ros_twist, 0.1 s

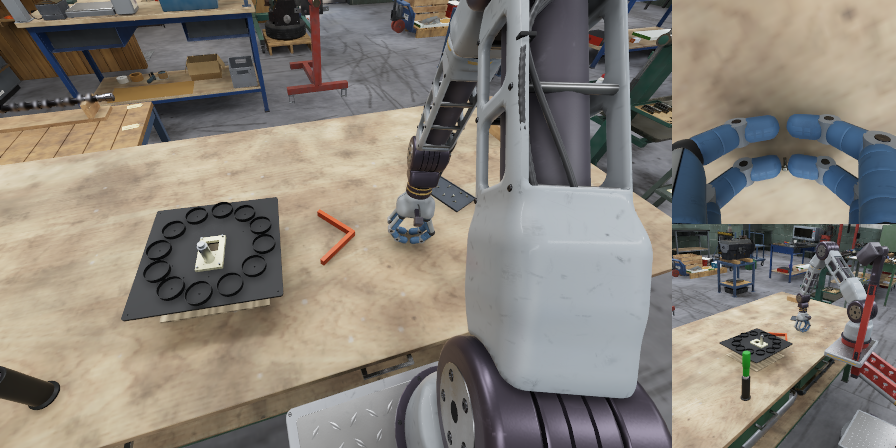R 713 -156 5, -13 5 -99, 39 92 0, 5, tips 18 -11 130, 18 10 131, -18 11 131, -18 -10 130. Base. Head -16 48. Camera 290 168 614, 64 -18 -74, -27 -96 0

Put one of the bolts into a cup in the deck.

twist: {linear: {x: -0.002, y: 0.000, z: -0.009}, angular: {x: 0.00, y: 0.00, z: 0.00}}
gripper: {position: 0.005}
thumb: {thumb_x: 0.000, thumb_y: 0.000, thumb_z: 0.000}
index: {index_x: 0.000, index_y: 0.000, index_z: 0.000}
middle: {middle_x: 0.000, middle_y: 0.000, middle_z: 0.000}
ring: {ring_x: 0.000, ring_y: 0.000, ring_z: 0.000}
cmd_vel: {linear: {x: 0.000, y: 0.000}, angular: {z: 0.00}}
head: {pan: 0.00, tilt: 0.00}
